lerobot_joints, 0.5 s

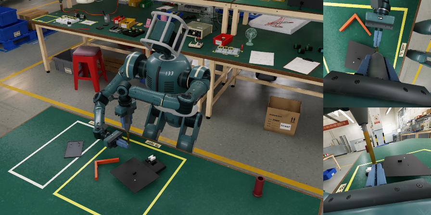R joints 29 37 -50 89 -40 48 -98, 450 -26 98, 9 100 0, 100 -9 0, 3. L joints 96 11 -81 86 -85 100 -24, 447 -15 245, 0 0 -100, -98 18 0, 37. Torso joints 349. Base. Camera 1550 816 1202, -74 -42 -53, -49 87 -1
{"right_j1.pos": 29.0, "right_j2.pos": 36.6, "right_j3.pos": -50.1, "right_j4.pos": 88.8, "right_j5.pos": -39.6, "right_j6.pos": 47.7, "right_j7.pos": -97.8, "right_grip.pos": 2, "left_j1.pos": 95.8, "left_j2.pos": 10.5, "left_j3.pos": -81.1, "left_j4.pos": 85.6, "left_j5.pos": -84.9, "left_j6.pos": 100.2, "left_j7.pos": -24.1, "left_grip.pos": 34, "t1.pos": 349.0, "forward.pos": 0.0, "left.pos": 0.0, "turn_left.pos": 0.0}

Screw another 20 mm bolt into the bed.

{"right_j1.pos": 28.8, "right_j2.pos": 36.4, "right_j3.pos": -49.7, "right_j4.pos": 88.6, "right_j5.pos": -39.3, "right_j6.pos": 48.0, "right_j7.pos": -98.4, "right_grip.pos": 5, "left_j1.pos": 95.3, "left_j2.pos": 10.7, "left_j3.pos": -81.4, "left_j4.pos": 85.8, "left_j5.pos": -85.3, "left_j6.pos": 99.7, "left_j7.pos": -24.1, "left_grip.pos": 0, "t1.pos": 349.2, "forward.pos": 0.0, "left.pos": 0.2, "turn_left.pos": 0.0}
